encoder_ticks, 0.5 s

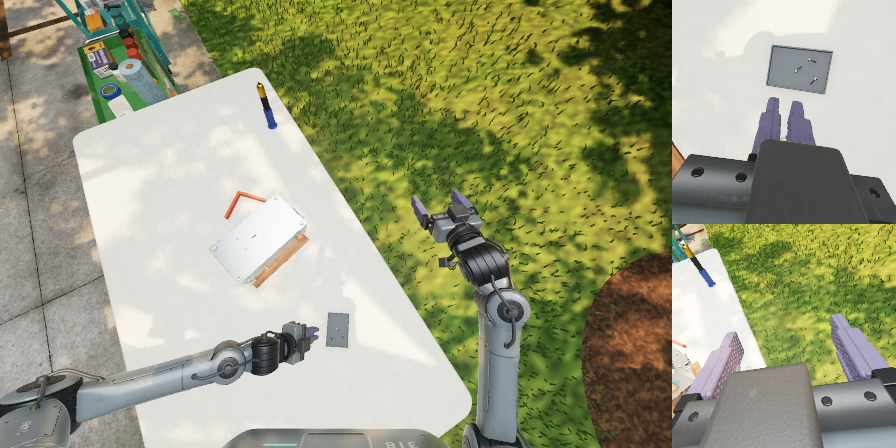R joints -15 7 9 129 -27 -45 22, 506 -248 1183, 89 15 -43, 17 -99 0, 94. L joints 8 50 -81 115 -5 -37 -5, 188 70 909, 20 -48 -85, -96 6 -26, 12. Torso joints 651. Base. Head 0 69. Camera 216 0 1758, 36 0 -93, 0 -100 0
1877,2129,2151,3512,1735,1537,2294,94,2135,2611,1126,3360,1996,1629,1987,12,651,0,0,2048,2049,2830

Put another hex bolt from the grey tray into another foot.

1877,2130,2152,3511,1733,1537,2296,94,2236,2347,1122,3072,1599,1594,2053,12,651,0,0,2048,2048,2830
